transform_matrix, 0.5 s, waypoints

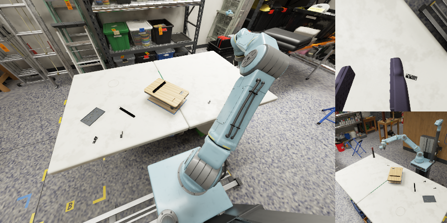R 454 -503 286, -23 -41 -88, -87 50 0, 46. Base. Camera 11 160 681, 59 -21 -78, -34 -94 0
matrix: -0.443 -0.867 -0.230 0.454 -0.766 0.499 -0.406 -0.503 0.467 -0.004 -0.884 0.286; gripper: 0.046
base: 0.000 0.000 0.000

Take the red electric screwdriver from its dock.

matrix: -0.443 -0.867 -0.230 0.455 -0.766 0.499 -0.405 -0.503 0.466 -0.003 -0.885 0.286
base: 0.000 -0.139 0.000
